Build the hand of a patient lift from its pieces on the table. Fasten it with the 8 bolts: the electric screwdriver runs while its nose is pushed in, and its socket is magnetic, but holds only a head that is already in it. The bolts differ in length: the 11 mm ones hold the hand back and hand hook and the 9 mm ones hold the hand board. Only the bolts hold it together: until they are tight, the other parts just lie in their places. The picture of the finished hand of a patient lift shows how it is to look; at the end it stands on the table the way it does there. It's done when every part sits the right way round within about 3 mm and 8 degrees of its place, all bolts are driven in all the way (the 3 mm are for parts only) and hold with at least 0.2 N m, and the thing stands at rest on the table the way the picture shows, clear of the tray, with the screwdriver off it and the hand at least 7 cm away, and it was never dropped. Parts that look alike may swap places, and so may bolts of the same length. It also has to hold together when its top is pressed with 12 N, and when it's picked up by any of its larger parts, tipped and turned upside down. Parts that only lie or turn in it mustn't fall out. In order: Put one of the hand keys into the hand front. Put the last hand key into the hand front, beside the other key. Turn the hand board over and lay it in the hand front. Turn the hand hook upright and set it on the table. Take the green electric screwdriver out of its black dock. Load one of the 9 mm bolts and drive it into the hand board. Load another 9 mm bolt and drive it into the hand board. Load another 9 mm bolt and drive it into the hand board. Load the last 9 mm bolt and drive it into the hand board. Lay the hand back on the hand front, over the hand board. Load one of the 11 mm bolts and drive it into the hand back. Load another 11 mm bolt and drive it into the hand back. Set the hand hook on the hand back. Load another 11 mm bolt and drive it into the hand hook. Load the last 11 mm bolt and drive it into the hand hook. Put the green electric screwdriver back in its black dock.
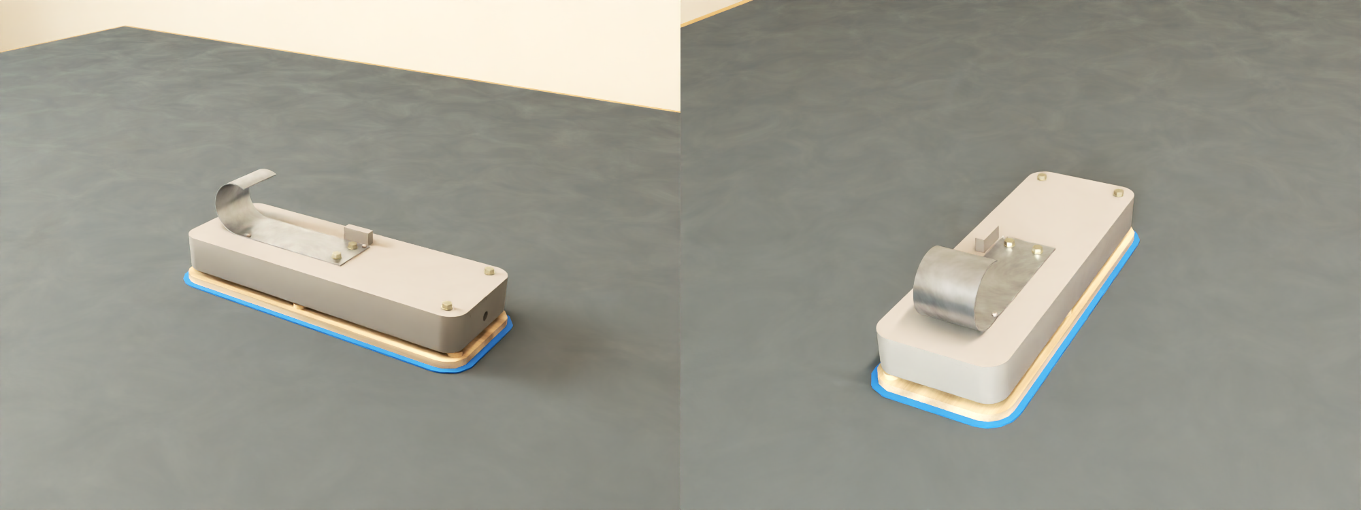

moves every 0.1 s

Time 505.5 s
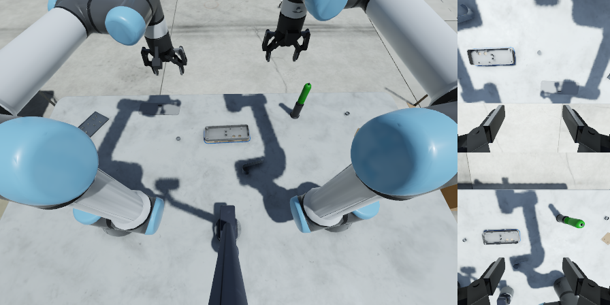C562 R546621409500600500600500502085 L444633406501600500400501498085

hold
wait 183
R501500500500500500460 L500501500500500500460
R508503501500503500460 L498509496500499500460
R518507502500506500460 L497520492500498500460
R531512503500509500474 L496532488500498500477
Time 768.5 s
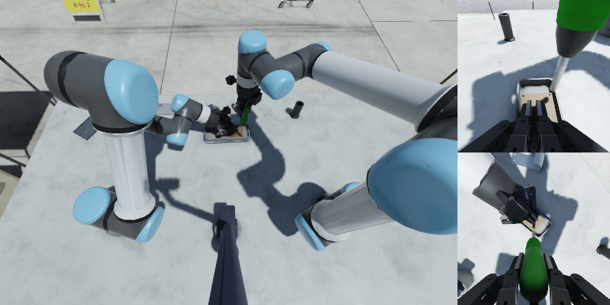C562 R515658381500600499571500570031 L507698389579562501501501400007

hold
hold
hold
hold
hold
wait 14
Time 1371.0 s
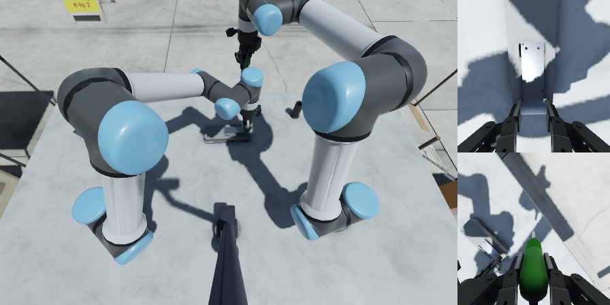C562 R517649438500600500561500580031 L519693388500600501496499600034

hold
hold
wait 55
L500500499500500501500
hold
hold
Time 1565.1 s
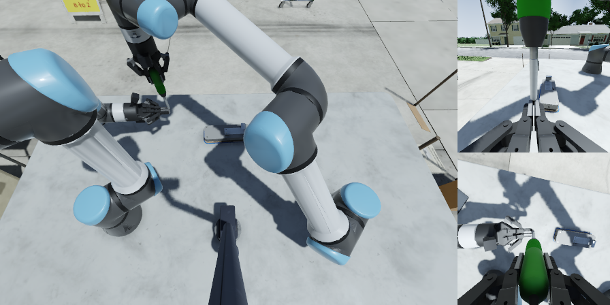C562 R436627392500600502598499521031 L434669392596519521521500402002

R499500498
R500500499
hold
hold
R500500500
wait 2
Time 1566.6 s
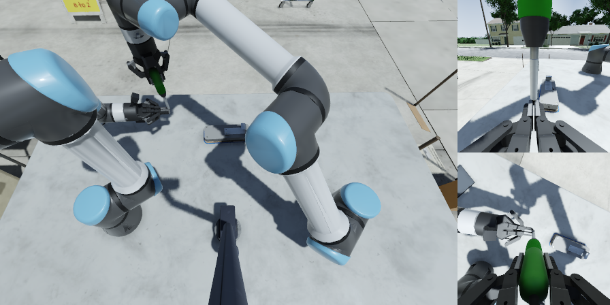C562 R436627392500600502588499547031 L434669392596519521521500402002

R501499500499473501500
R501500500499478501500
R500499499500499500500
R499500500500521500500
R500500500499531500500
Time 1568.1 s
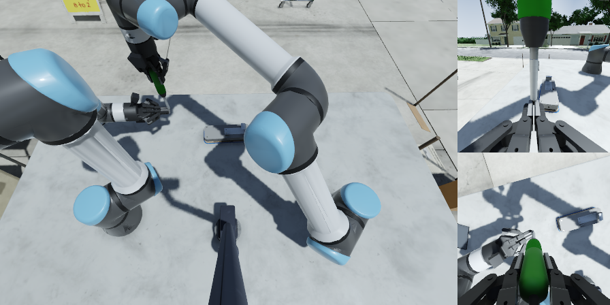C562 R436627392500600502599500485031 L434669392596519521521500402002

R500500500500462500500
R500499500500476500500
R500498500500492500500
hold
R500498500
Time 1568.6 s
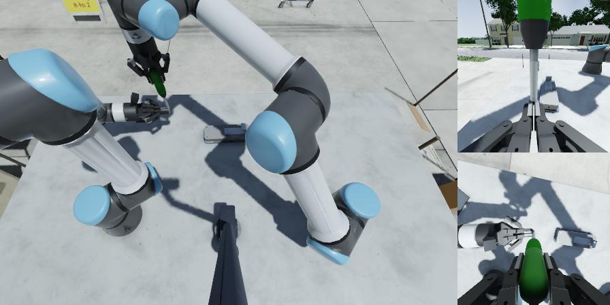C562 R436627392500600502598500521031 L434669392596519521521500402002

hold
hold
hold
hold
hold
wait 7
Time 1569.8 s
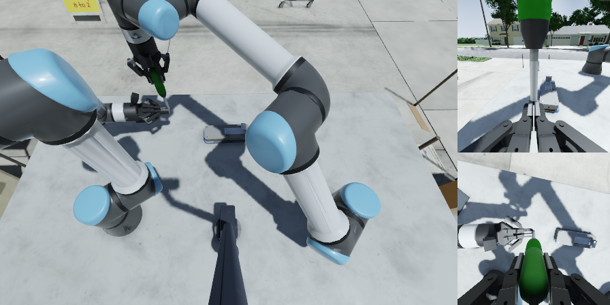C562 R436627392500600502598500521031 L434669392596519521521500402002

hold
hold
hold
hold
hold
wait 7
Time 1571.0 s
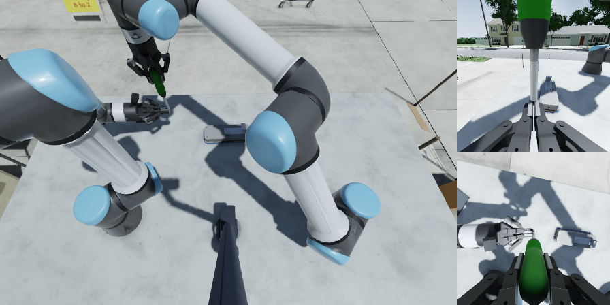C562 R436627392500600502598500521031 L434669392596519521521500402002

hold
hold
hold
hold
hold
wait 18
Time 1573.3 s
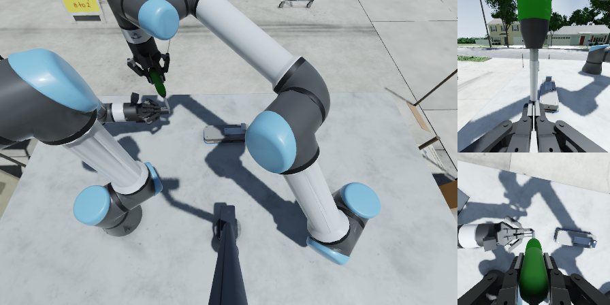C562 R436627392500600502598500521031 L434669392596519521521500402002

hold
hold
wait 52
L500501500500500500514
hold
L500501500500500500504
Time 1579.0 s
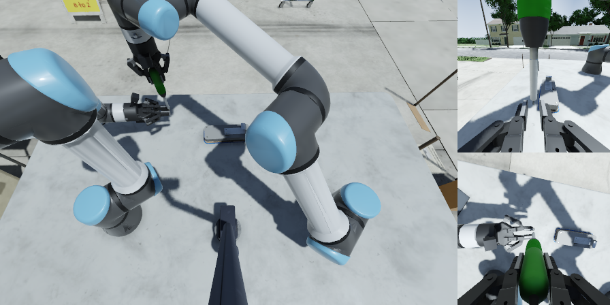C562 R436627392500600502598500521031 L434669392596519521521500402021

R500499500
hold
R500499500
R500497500
R499494500
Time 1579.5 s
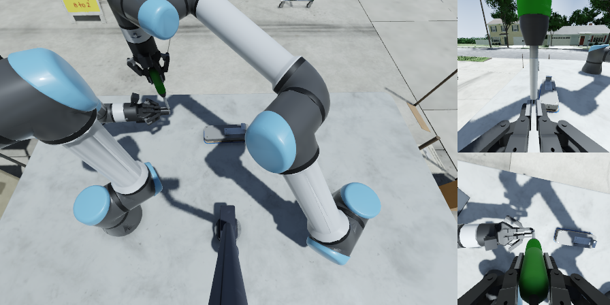C562 R436627392500600502598500521031 L434670392596519521521500402007

R500491500
R500490499
R504491499500499500500 L496499499
R509495500500497500500 L487498496
R518500501500495500500 L488499495502505502500
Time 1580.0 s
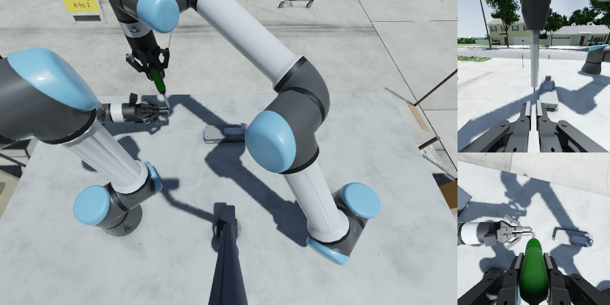C562 R438623392500600502597500523031 L431669391596519521521500402007

R530508500500492500500 L500502496506515506500
R539513498500489500500 L517506498509524510500
R546515497500488500500 L532511501512530512500
R548516496500487500500 L541514502513532512500
R547515496500487500500 L543515501513532511500
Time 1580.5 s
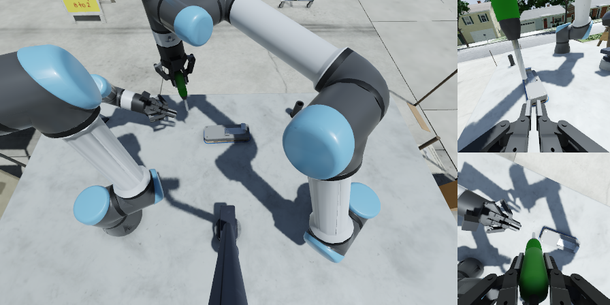C562 R459630391499600502591500542031 L442673390592535484476518404007

R548516496500488499500 L543514501515532511500
R549516497500488499500 L542513503516531510500
R549516497500488500500 L542513503516530509500
R548516498500488500500 L544514502516531509500
R544518498500488499500 L544514502517531509500
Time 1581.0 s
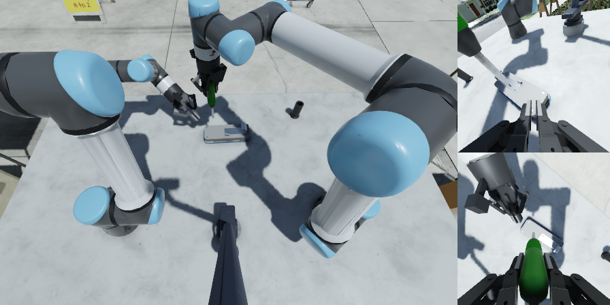C562 R485640390498600501579501562031 L466681391562560450423531444007

R537522498500487499500 L542513503518530507500
R526526498500489499500 L536515503516526505500
R512527499500493499500 L527519502512518504500
R502524500500496499500 L516521501507511502500
R498518500 L507521500504505501500
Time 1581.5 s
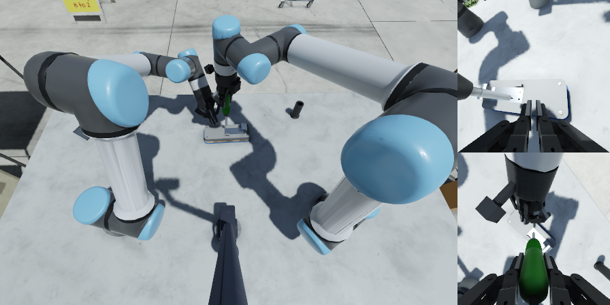C562 R497654389499600501567500574031 L483690392533578446406531488007

R498511500 L501515500
R499504500 L500507499
hold
L500500500500500500500
hold
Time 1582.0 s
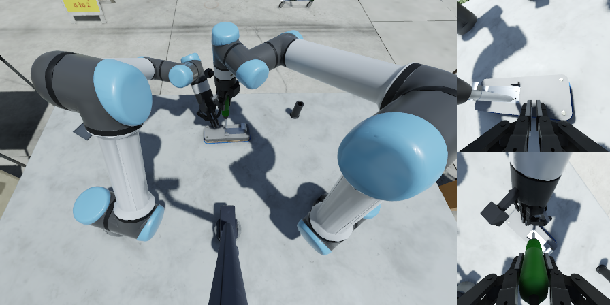C562 R496657389499600501567500574031 L484694392532579447406531489007

hold
hold
hold
hold
hold
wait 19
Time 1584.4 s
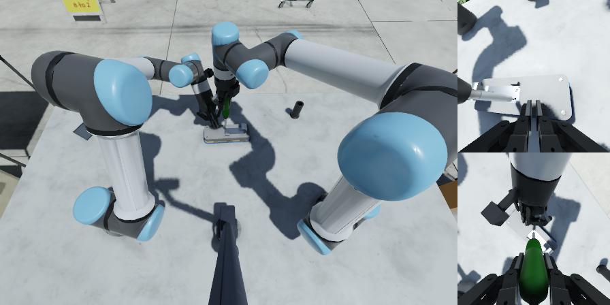C562 R496657389499600501567500574031 L484694392532579447406531489007

hold
hold
hold
hold
hold
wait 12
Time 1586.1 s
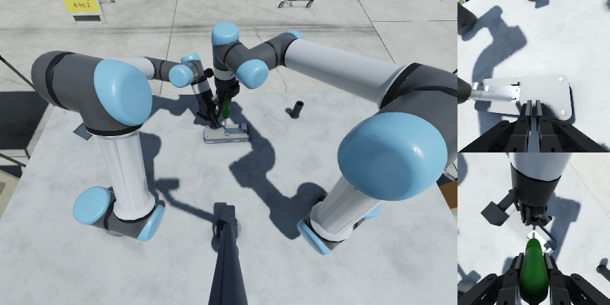C562 R496657389499600501567500574031 L484694392532579447406531489007

hold
hold
hold
hold
hold
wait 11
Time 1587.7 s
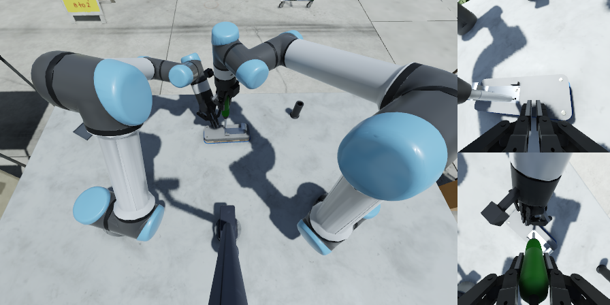C562 R496657389499600501567500574031 L484694392532579447406531489007

hold
hold
hold
hold
hold
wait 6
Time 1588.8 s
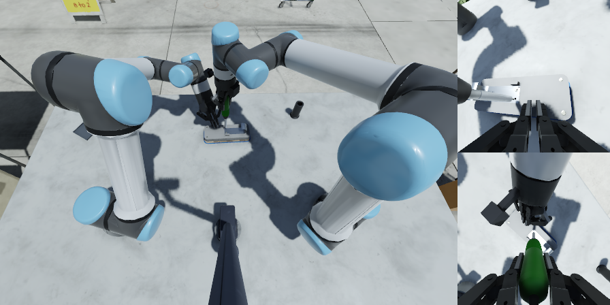C562 R496657389499600501567500574031 L484694392532579447406531489007

hold
hold
hold
hold
hold
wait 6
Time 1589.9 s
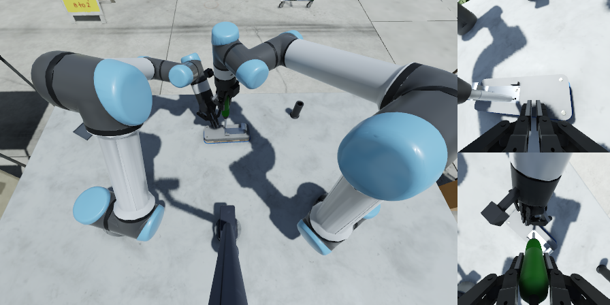C562 R496657389499600501567500574031 L484694392532579447406531489007

hold
hold
hold
hold
hold
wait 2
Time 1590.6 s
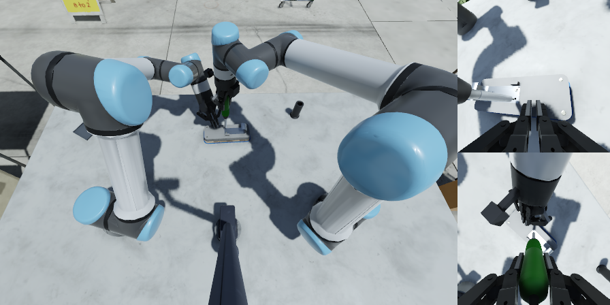C562 R496657389499600501567500574031 L484694392532579447406531489007

R500500500
R500502500
R500503499
R500503499
hold
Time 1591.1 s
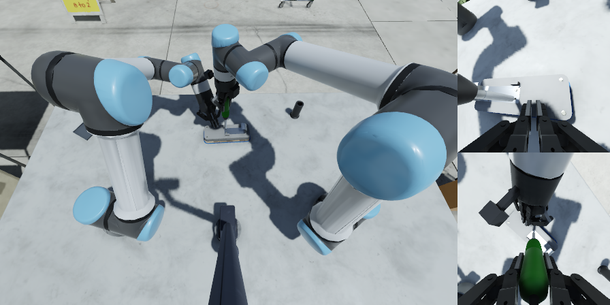C562 R496658389499600501567500574031 L484694392532579447406531489007

R500501500
R500502499
R499502499
R500499500
hold
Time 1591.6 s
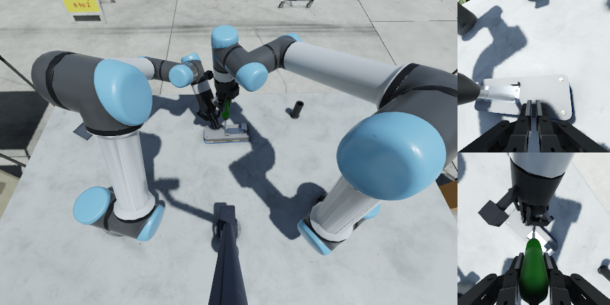C562 R496659389499600501567500574031 L484694392532579447406531489007

hold
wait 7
R500498499
R500497499
hold
R500499500
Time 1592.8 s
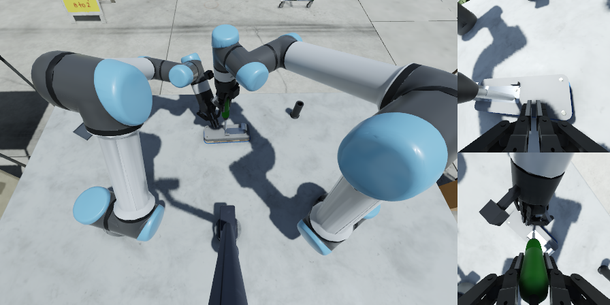C562 R496658388499600501567500574031 L484694392532579447406531489007

R500501500
R500502500
R501502500
R500499500
R500499500
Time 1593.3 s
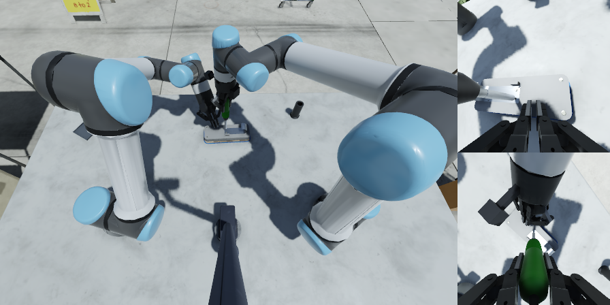C562 R496659388499600501567500574031 L484694392532579447406531489007

hold
hold
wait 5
R500498500
R500497501
R501498501
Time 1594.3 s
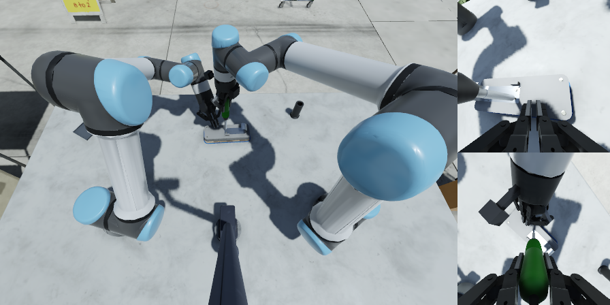C562 R496658389499600501567500574031 L484694392532579447406531489007

R501501500
R501502500
R500502500
R500501500
R499501499
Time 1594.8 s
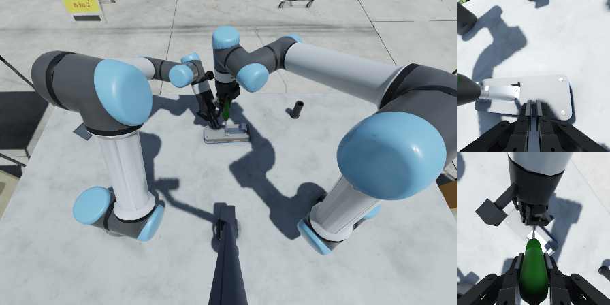C562 R496659389499600501567500574031 L484694392532579447406531489007

R500501499
R500502500
hold
R500499500
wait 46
R501500501
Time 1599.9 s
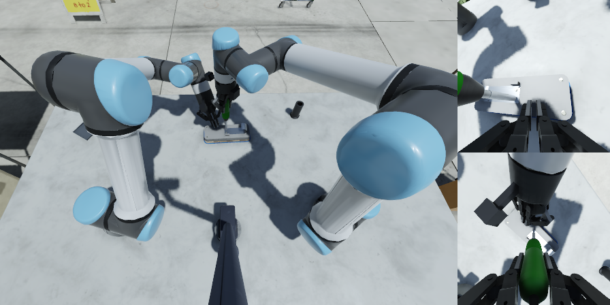C562 R496660389499600501567500574031 L484694392532579447406531489007

R500501501
R499501501
hold
R499500499
hold
